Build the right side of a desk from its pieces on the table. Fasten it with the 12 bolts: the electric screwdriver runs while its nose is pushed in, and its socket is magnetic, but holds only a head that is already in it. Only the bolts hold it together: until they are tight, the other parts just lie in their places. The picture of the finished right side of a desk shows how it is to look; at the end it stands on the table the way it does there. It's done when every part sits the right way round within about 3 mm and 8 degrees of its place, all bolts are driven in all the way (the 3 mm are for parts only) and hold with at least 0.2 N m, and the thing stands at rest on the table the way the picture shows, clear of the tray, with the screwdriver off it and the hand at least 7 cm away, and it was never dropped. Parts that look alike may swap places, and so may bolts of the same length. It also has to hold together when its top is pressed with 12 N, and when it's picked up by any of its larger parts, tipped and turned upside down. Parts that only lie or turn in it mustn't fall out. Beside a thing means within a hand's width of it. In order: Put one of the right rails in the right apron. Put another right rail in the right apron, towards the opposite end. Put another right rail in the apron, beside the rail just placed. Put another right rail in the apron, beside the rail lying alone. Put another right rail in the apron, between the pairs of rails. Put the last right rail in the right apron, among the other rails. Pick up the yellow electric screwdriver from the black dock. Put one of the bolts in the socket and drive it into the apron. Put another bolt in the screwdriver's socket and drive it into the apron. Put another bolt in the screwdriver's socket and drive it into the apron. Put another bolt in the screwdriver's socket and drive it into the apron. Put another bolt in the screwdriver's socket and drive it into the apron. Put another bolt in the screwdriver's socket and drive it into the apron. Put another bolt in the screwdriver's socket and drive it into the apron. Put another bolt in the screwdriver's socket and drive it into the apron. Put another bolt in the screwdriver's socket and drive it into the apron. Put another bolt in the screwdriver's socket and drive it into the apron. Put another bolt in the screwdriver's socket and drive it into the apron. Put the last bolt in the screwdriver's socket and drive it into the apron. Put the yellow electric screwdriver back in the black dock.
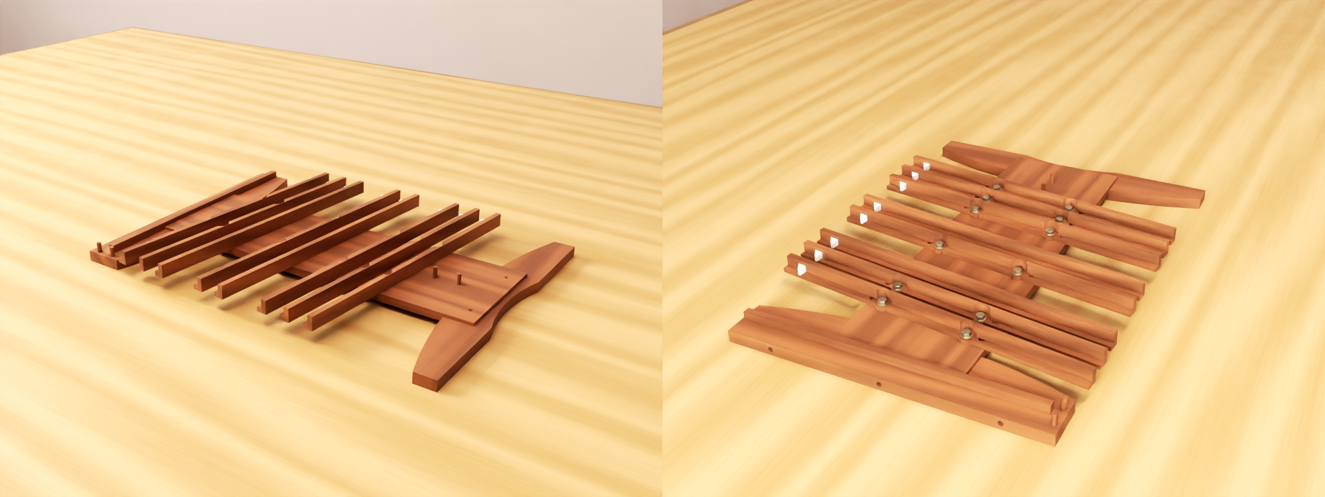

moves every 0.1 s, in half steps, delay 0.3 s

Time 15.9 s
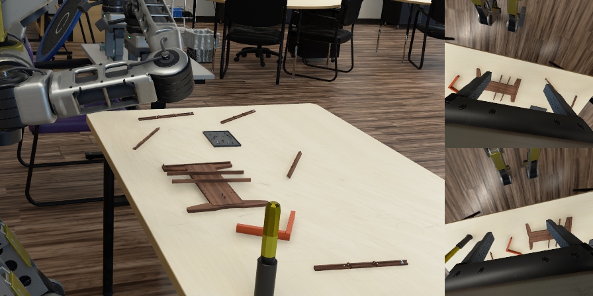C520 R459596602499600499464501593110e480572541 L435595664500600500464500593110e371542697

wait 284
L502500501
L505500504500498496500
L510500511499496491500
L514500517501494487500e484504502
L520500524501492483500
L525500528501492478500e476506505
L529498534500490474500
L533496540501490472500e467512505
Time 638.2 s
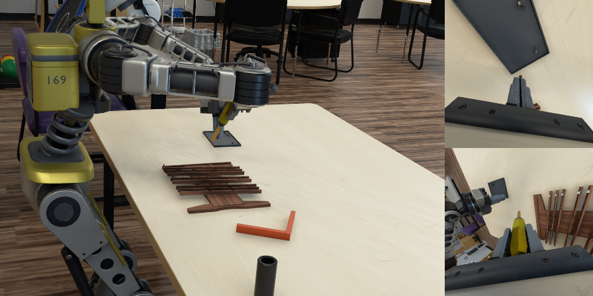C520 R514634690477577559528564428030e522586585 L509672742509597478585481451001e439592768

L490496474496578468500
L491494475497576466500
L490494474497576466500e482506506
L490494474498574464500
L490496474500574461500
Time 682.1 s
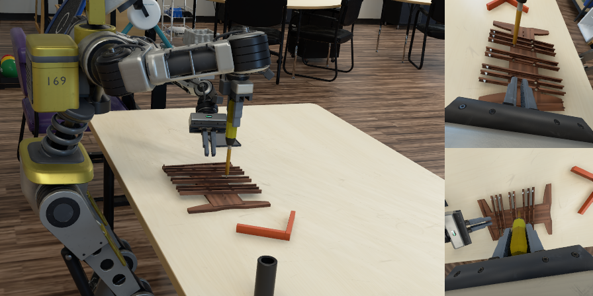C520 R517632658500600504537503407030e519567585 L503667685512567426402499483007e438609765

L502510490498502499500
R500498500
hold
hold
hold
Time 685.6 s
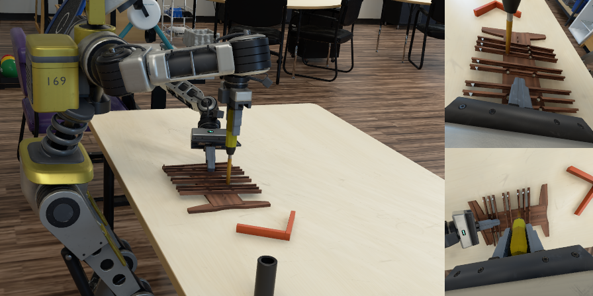C520 R517637657501600500537500407030e520569586 L504673675509561422401500488000e443617758

hold
R500500500
R500504500
R499506502
R499508502
R502512501
R502512501
hold
R500510500
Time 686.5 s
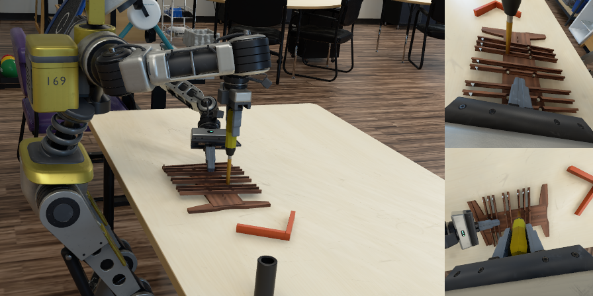C520 R517638657501600500537499407030e520569587 L504673675509562422401500488000e443617758

hold
hold
hold
hold
hold
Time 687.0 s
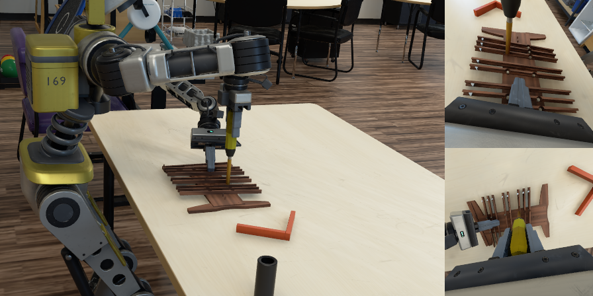C520 R517639657501600500537499407030e520569587 L504673675509562422401500488000e443617758

R500510500
hold
R501510498
hold
hold
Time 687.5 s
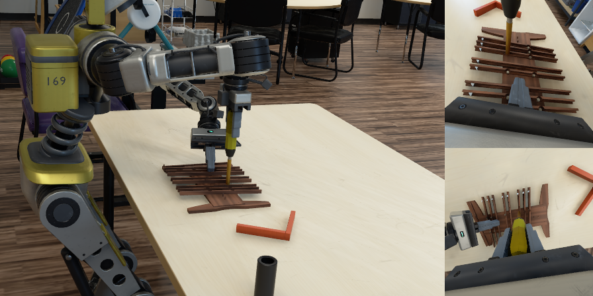C520 R517639657501600500537499407030e520569587 L504673675509561422401500488000e443617758

hold
R500508500
hold
hold
R503508499
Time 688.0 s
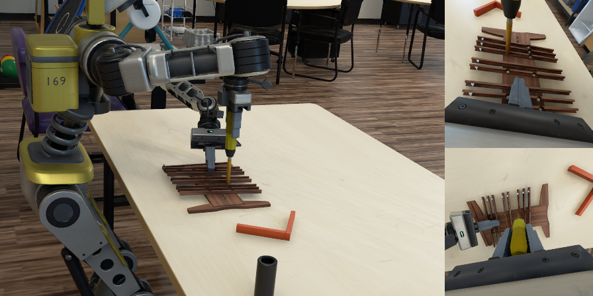C520 R517639657501600500537500407030e520569587 L504673675509561422401500488000e443617758

hold
hold
hold
hold
R501510498
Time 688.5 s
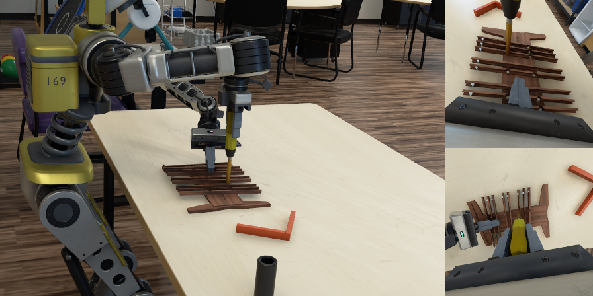C520 R517639657501600500537500407030e520570587 L504673675509562422401500488000e443617758

hold
hold
hold
hold
hold
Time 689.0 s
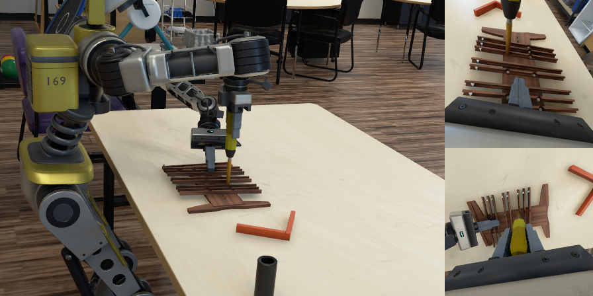C520 R517639657501600500537500407030e520570586 L504673675509562422401500488000e443617758

R500510500
hold
hold
hold
hold
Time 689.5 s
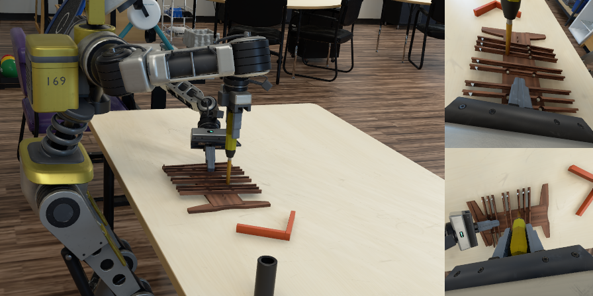C520 R517640657501600500537500407030e520570587 L504673675509562422401500488000e443617758

hold
hold
R500510500
hold
hold
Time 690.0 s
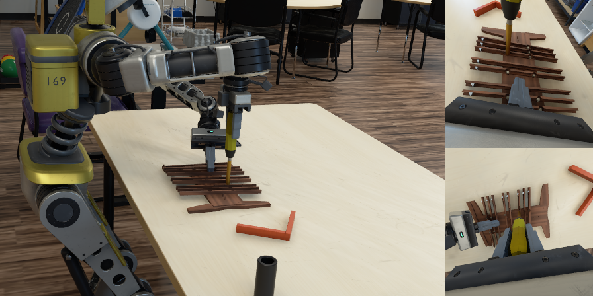C520 R517640657501600500537500407030e520570587 L504673675509562422401500488000e443617758

hold
hold
hold
hold
hold
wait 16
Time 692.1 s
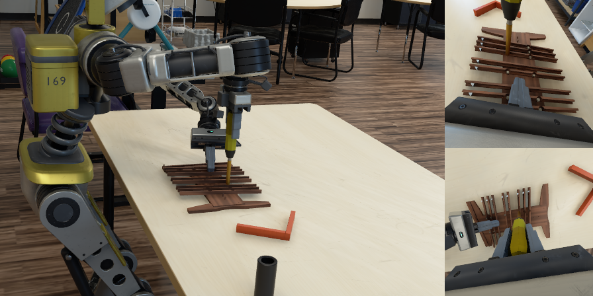C520 R517640657501600500537499407030e520570587 L504673675509562422401500488000e443617758

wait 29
R502506501
R503502499
R501494498e499490497
R501484498
R501470498
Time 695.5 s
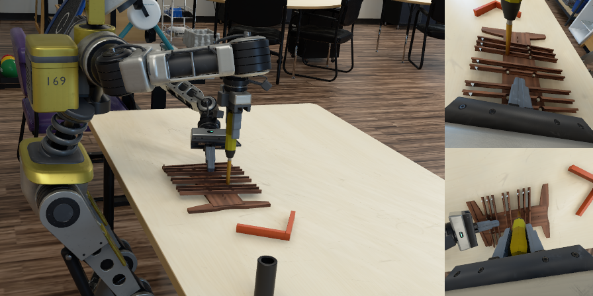C520 R517640657501600500537499407030e520570587 L504673675509562422401500488000e443617758

R501456498
R500460500 L498500499
R500472500 L499494502501500503514
R501482503 L501482507501494507512
L503474514503488514500
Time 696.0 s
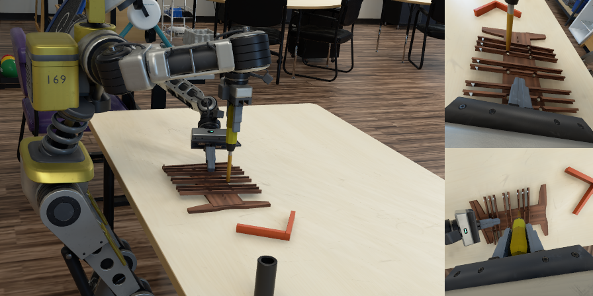C520 R517634656501600500537500407030e519566586 L504673675509562422401500488000e443617758

L505478528504476530500
L508486543507464544500
L511494555509452554500
L513500560510444559500
L514504563511440561500
